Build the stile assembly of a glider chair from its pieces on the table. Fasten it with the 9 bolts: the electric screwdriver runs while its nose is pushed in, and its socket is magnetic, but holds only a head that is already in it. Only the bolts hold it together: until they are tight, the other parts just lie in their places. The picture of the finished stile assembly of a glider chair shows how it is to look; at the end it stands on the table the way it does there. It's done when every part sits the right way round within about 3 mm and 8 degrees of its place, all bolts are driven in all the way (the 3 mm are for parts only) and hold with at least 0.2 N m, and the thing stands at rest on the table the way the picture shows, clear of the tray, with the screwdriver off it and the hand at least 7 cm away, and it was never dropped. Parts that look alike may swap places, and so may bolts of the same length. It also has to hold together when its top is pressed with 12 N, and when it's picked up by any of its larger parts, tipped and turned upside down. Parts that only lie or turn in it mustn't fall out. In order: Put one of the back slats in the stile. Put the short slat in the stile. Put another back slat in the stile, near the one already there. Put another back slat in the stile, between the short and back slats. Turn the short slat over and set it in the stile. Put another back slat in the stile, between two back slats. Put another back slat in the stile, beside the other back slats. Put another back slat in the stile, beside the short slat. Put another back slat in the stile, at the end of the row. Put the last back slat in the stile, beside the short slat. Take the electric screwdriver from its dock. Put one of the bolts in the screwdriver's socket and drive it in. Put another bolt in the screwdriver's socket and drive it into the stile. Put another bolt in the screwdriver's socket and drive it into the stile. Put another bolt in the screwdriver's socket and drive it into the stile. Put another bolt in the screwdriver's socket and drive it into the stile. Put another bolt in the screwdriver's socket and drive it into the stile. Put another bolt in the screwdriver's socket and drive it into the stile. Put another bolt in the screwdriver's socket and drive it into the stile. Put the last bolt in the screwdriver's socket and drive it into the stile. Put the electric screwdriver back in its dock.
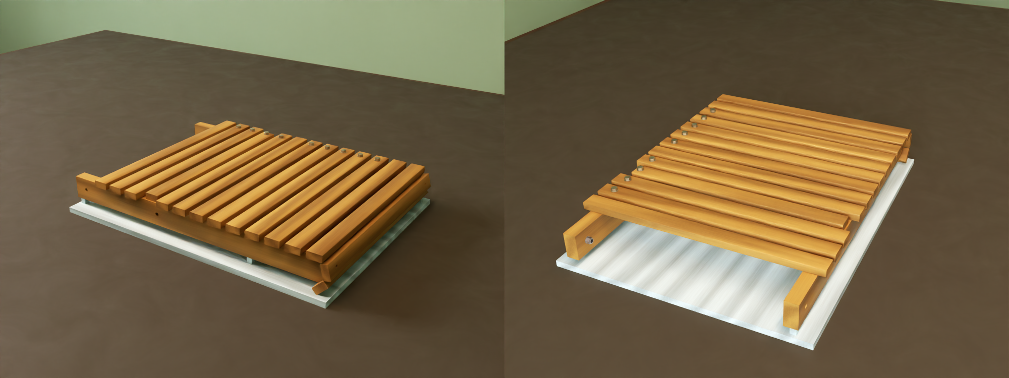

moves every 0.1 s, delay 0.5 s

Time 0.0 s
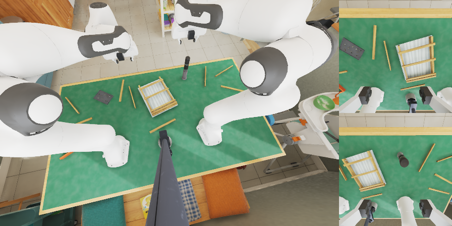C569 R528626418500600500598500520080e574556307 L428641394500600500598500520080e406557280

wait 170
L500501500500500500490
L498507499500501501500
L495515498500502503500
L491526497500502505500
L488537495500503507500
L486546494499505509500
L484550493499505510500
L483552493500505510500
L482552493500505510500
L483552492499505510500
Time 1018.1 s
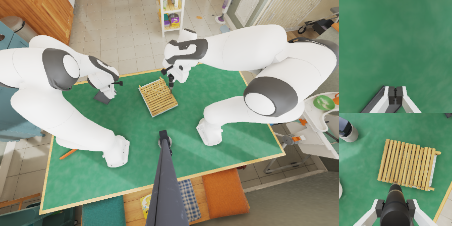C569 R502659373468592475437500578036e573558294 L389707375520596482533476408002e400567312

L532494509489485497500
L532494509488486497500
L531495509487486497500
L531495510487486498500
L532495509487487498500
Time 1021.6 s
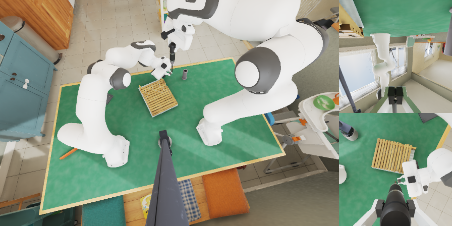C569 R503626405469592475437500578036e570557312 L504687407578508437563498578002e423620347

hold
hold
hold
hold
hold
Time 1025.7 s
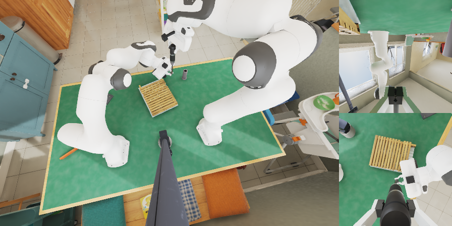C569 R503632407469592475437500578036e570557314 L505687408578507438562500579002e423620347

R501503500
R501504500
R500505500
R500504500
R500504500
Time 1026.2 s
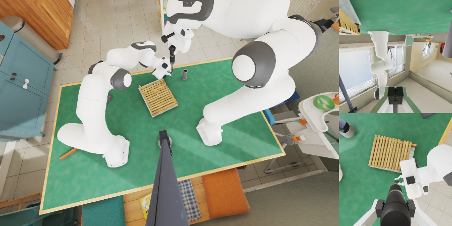C569 R503634407469592475437500578036e570557315 L505687408578507438562500579003e423620347

hold
hold
hold
R501502500501501500500
R501500500500503500500
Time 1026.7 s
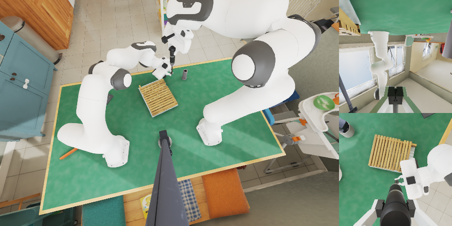C569 R503635407469591474437500578036e569557315 L505687408578507438562500579003e423620347

R500498500500505499500
R499498499501507499500
R501500500500498500500 L500501500
hold
hold
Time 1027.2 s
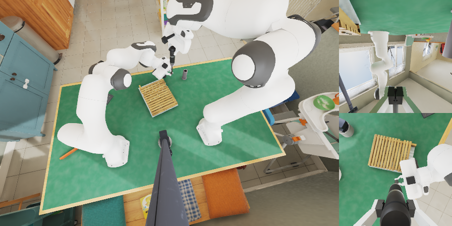C569 R503635407468591475438500578036e570557314 L505687407578507438562500578003e423620347

R500499500500500500500
R500500500
L499500500500500500514
R500499500 L500500500500500500507
R500497500
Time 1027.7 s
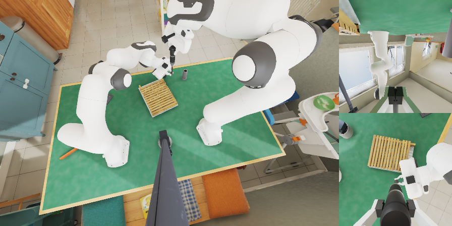C568 R506634412468591475439500579036e572556319 L508687412578507438562500578002e425620353

R499492500 L500500500500500500497
R500488500
R500486500
R500487501 L500500500500500500509
R500491501
L500500500500500501497
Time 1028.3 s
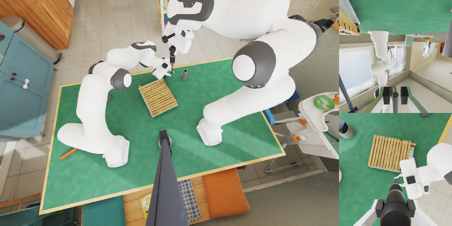C569 R504634407468591475439500579036e570557314 L505687408578507438562499579016e423620347

L500500500500500501496
L500500500500500500509
L500501500500500500497
L500500500500500500497
hold
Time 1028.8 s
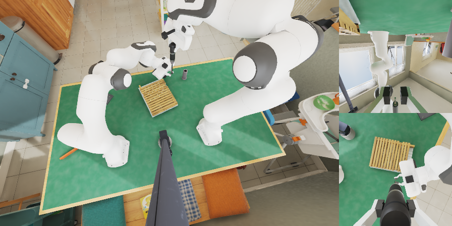C569 R504629407468591475439500579036e570557313 L505687408578507438562500579015e423620347

L500500500500500500497
hold
hold
hold
hold
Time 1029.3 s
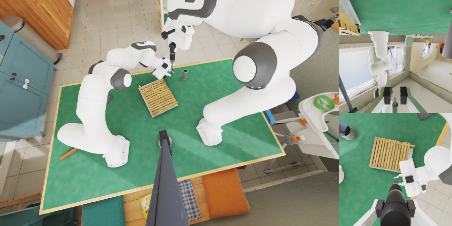C569 R504629407468591475439500579036e570557313 L505687408578508438562500579011e423620347

hold
hold
hold
hold
hold
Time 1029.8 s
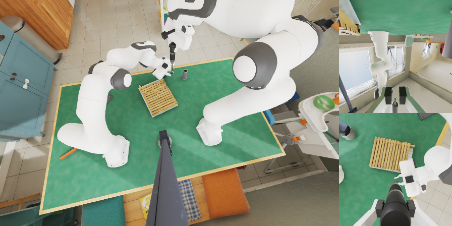C569 R504629407468591475439500579036e570557313 L505687408578508438562500579008e423620347

hold
hold
hold
hold
hold
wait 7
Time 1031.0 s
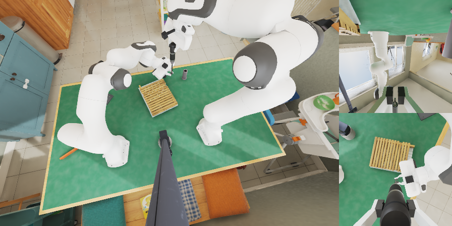C569 R504629407468591475439500579036e570557313 L505687408578508438562500579008e423620347

hold
hold
hold
hold
hold
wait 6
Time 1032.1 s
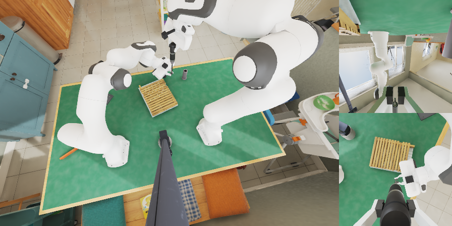C569 R504629407468591475439500579036e570557313 L505687408578508438562500579008e423620347

hold
hold
hold
hold
hold
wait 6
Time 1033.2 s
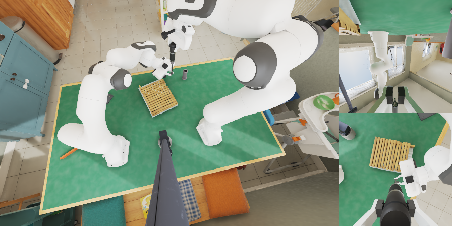C569 R504629407468591475439500579036e570557313 L505687408578508438562500579008e423620347

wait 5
R500498497 L495499503
R500496492500501500500 L489499507500500500511
R500502482500504500500 L479501507501500503500
R500512472500506500500 L470503503501499507500
R500519463501507500500 L461503496502498512500
R501522458501508499500 L453507490502498516500
R501522455500508499500 L451507486503499518500
R500523455500508499500 L449508485503498519500
R500520459500508499500 L450507484504498519500e499463481
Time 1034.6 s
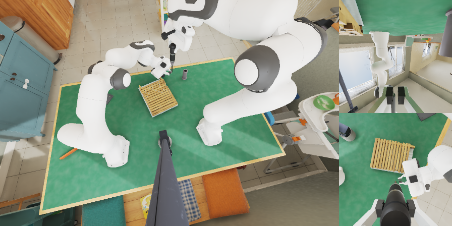C569 R503630402467591476442500581036e571557306 L499688409578510438562501579016e420618348

R500519463500507499500 L449509484504497519500
R501517473500505500500 L450509485504497519500
R501516482500503500500 L450508485503496519500
R501514491 L450507485504496518500
R500512496e496499502 L449508486504495518500
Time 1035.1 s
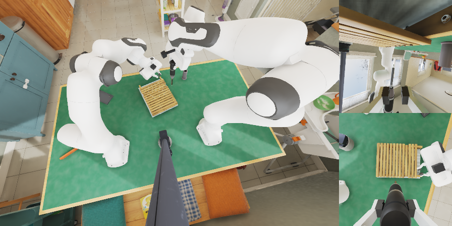C569 R503643379464592483455499589036e577559286 L474691404574535443555515582019e416597340

R500507499 L449508486505495518500
L449508486505494518500
L450507486505494518500
L450508486505494518500
L450509486506493518500e499486482
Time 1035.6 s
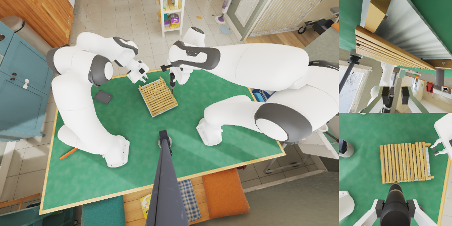C569 R504652369463592485461499592036e578561280 L447695396563561453541525587019e414583330

L449509486506493517500
L449508486507493517500
L448507487507492516500
L449507486507492516500
L448508486508491516500
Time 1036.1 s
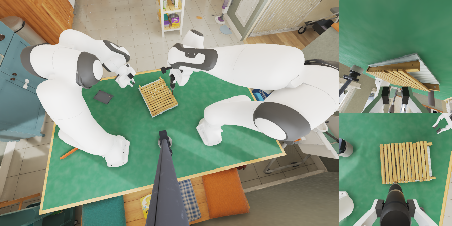C569 R504653369463592485461499592036e578561280 L419700389546582466522527594019e411573320

L449508486509491515500
L449507486508491515500
L454507488507492514500
L461508491507493512500
L472513493505495508500
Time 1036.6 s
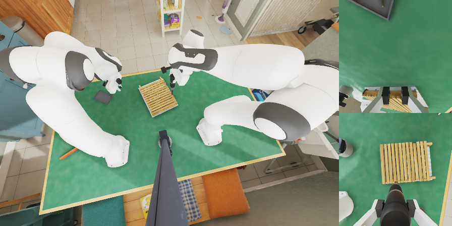C569 R504653369463592485461499592036e578561280 L392704381524595483500518598019e407569313

L484518496503498505500
L493519499501499503500
L498515500
L500509500
hold
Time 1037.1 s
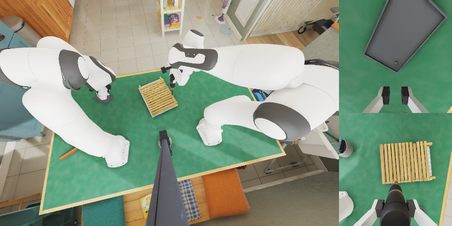C569 R504653369463592485461499592036e578561280 L368707375503600499483502599019e405569314

hold
hold
hold
hold
hold
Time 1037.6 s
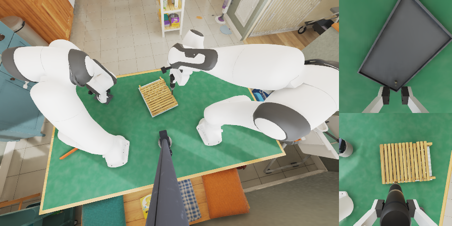C569 R504653369463592485461499592036e578561280 L365715374500600500481500598019e405573320

hold
hold
hold
hold
hold
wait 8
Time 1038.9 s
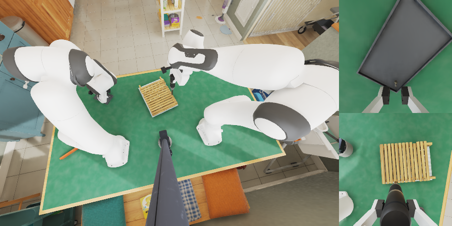C569 R504653369463592485461499592036e578561280 L365715374500600500481500598019e405573320

hold
hold
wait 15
L500500500500500500497
L500505501500500500496
L500510501500500500509e503507509
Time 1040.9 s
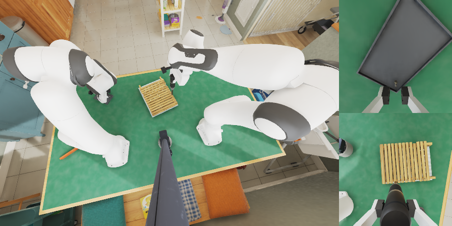C569 R504653369463592485461499592036e578561280 L365715374500600500481500598019e405573320

L501511500500499500497
L501509500
L500506500500500500497
L500505500
L500503500500500500497
hold
